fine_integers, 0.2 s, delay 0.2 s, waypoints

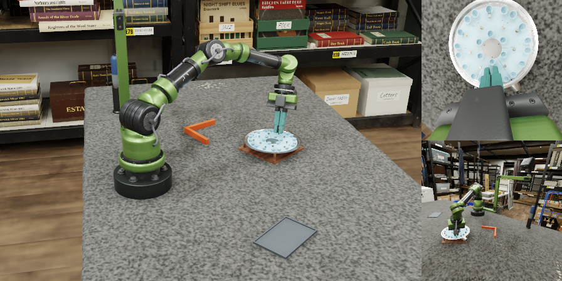R 479 187 815, -18 -32 -93, -85 53 -1, 6. Camera -90 -1337 1534, 19 88 -43, 98 -21 1
47945,18681,81525,13597,-24563,2711,610

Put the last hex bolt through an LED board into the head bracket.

47927,18700,81256,13680,-24471,2738,343
